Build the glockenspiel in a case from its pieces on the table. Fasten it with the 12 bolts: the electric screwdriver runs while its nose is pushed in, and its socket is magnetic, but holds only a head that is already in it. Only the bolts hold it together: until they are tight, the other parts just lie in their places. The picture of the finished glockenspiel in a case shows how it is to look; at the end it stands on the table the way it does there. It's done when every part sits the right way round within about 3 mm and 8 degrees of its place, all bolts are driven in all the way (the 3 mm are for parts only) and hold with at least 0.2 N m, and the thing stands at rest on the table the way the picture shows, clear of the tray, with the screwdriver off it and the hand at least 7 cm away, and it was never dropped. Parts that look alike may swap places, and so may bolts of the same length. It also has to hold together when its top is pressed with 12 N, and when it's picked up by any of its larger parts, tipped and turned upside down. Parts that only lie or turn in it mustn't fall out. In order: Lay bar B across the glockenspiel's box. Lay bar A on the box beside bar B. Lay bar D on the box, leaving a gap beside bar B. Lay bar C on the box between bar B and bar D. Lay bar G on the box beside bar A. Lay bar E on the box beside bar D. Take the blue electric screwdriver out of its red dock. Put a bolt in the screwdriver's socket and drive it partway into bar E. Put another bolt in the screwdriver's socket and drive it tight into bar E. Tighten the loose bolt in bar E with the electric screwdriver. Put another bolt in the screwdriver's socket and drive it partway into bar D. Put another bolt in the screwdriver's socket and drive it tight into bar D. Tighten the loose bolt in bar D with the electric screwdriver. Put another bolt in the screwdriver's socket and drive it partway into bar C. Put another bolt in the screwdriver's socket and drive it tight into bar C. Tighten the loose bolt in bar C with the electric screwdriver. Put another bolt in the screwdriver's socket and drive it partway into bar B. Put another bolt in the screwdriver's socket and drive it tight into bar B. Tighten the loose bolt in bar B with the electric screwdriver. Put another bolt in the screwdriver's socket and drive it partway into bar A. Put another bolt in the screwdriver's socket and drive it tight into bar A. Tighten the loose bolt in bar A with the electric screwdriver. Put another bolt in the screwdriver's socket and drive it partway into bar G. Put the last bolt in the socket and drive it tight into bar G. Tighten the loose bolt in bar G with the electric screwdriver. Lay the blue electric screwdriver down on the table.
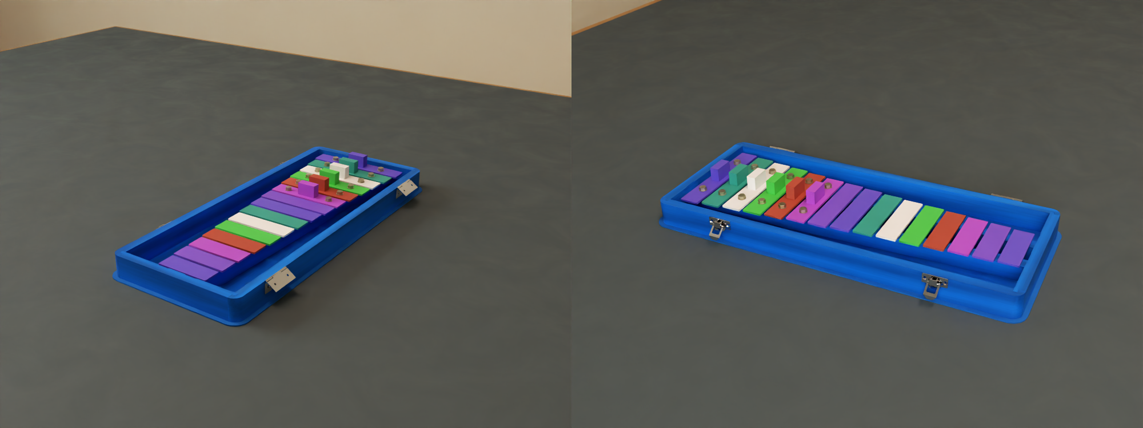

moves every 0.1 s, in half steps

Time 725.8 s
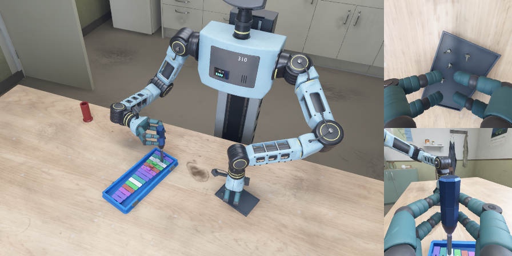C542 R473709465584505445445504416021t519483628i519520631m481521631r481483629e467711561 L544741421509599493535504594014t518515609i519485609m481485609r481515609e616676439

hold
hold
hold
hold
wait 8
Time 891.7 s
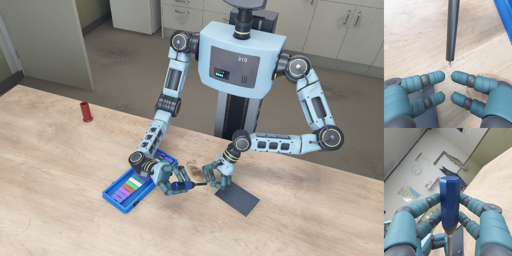C542 R497714415578478441478579442020t519483628i519520631m481521631r481483629e478707517 L528738434460587471433494574007t519512609i519488609m481488609r481512609e625689450

R467462566479500525500 L510502502508424490500
R466466599470500536500 L505498496513406490500
R470470617466500540500 L504498494515396489500r500499500e413520492
R473472627462500542500 L505496491516394491500e409492474
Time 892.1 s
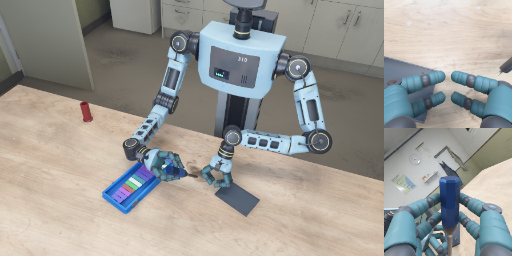C542 R491709428581485443464565433020t519483628i519520631m481520631r481483629e475712530 L530739435481591464407494536007t519511609i519489609m481488609r481512609e615695451

R475474628462498542500 L506496489515392493500e411470460
R473476629463498544500 L505496487516392497500e419458458
R472476630463498544500 L507496486517392499500e428452458
R472476630461498544500 L507494486518392501500e439448462
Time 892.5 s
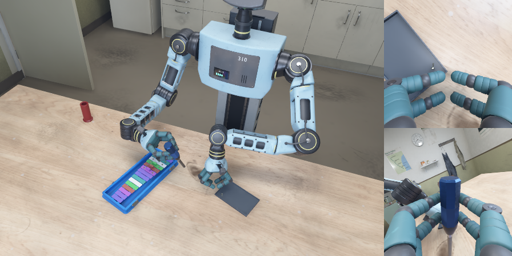C542 R485706448583494444451539422020t519483628i519519631m481520631r481483629e473714548 L530739435504595469403496475007t519511609i519489609m481488609r481511609e602689445

R473480627463498544500 L509494485518392505500e452464476
R476486621464498541500 L509494485517392508500
R480498606469498534500 L510496484514394511500
R489518571478496523500 L510498484512394512500
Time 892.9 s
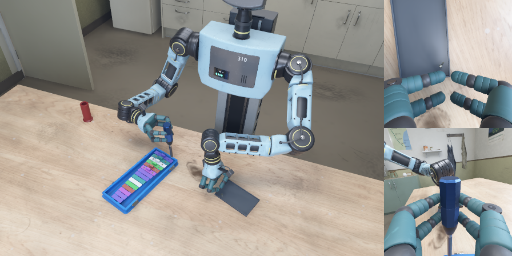C542 R480704468583502444444510417020t519483628i519519631m481520630r481483629e473712564 L529738434515598485436498423007t519511609i519489609m481488609r481511609e596686442

R495528537 L511498486511394515500
R500524513 L510498484508394516500
L511500486506394517500
L511500486504394518500
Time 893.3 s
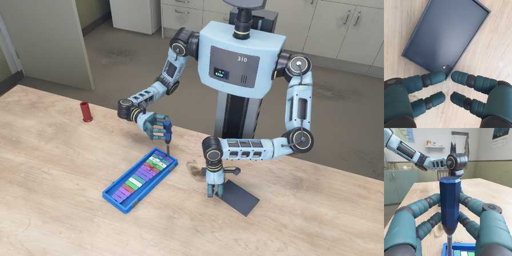C542 R479708472584504445445503416020t519483628i519519631m481520630r481483629e474712567 L529738431511599499492500400007t519511609i519489609m481488609r481511609e596689445

L512498488499394518500
L514498487497394517500
L514498487495394518500
L514500487492392517500e531518514
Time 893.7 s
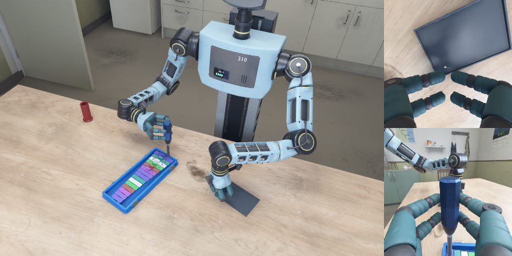C542 R479708472584504446446503416020t519483628i519519631m481520630r481483629e474712567 L529737428500600502551502414007t519511609i519489609m481488609r481511609e601692447

L512500488490394516500
L512500488488396512500e526512512
L511504491487408510500
L507516492490432507500
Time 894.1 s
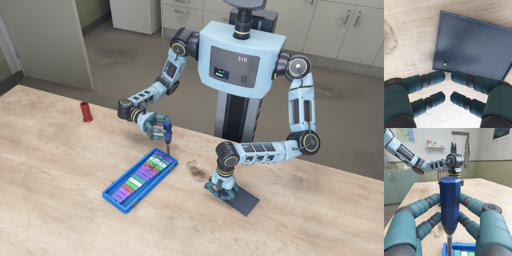C542 R479708472584504446446503416020t519483628i519519631m481520630r481483629e474712567 L529738425493600494590503457007t519511609i519489609m481488609r481511609e605695450

L505524496494456505500
hold
hold
L501502502
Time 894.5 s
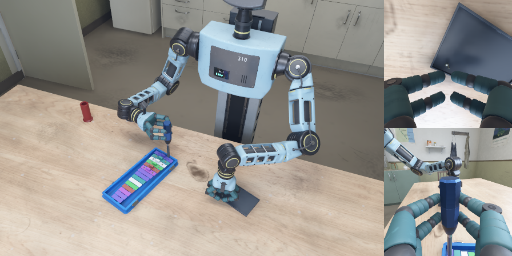C542 R479708472584504446446503416020t519483628i519519631m481520630r481483629e474712567 L530741423493599490597504475007t519511609i519489609m481488609r481511609e606697451

hold
hold
hold
hold
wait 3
